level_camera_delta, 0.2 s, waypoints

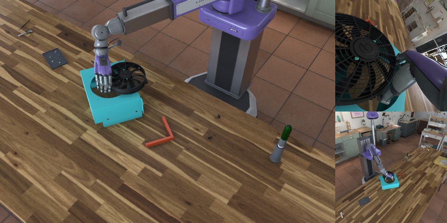R -285 1194 1160, -16 99 -1, 26 3 -97, 93, tips 15 -10 121, 21 108 117, 4 105 122, -12 103 119, -28 100 99. Base. Camera 1344, 0 77 63, 100 0 0

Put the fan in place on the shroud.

R472497488500499500493t500505500i499488504m500500500r500501500l500500500 B500500500
